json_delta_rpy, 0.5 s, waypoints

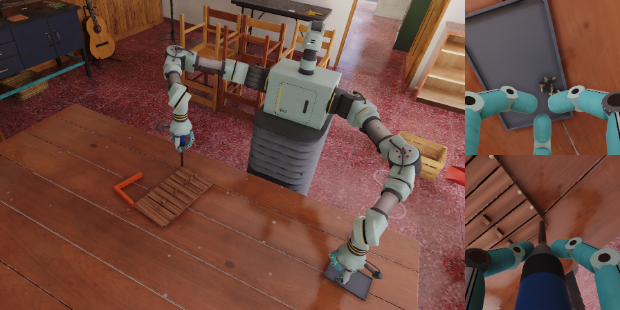R 412 -381 138, -1 -1 -100, -96 -27 1, 21, tips 0 -18 146, 17 9 146, -17 8 146. L 584 396 32, 0 0 -100, 99 12 0, 14, tips 0 15 133, 13 -7 133, -13 -8 132. Base. Camera 1290 244 997, -71 -30 -64, -45 89 8

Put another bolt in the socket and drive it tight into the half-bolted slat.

{"right": {"position": {"x": 0.0, "y": -0.5, "z": -4.2}, "grip": 0.04, "thumb": {"thumb_x": -2.0, "thumb_y": 18.0, "thumb_z": -9.0}, "index": {"index_x": -28.0, "index_y": -14.0, "index_z": -20.0}, "middle": {"middle_x": 28.9, "middle_y": -13.1, "middle_z": -20.0}}, "left": {"position": {"x": 0.0, "y": 0.0, "z": 0.1}, "grip": 0.09, "thumb": {"thumb_x": 0.0, "thumb_y": -0.4, "thumb_z": 0.0}, "index": {"index_x": 0.1, "index_y": -0.1, "index_z": -0.1}, "middle": {"middle_x": 0.7, "middle_y": 0.9, "middle_z": -0.1}}, "base": {"forward": 0.0, "left": 0.2, "turn_left": 0.0}}
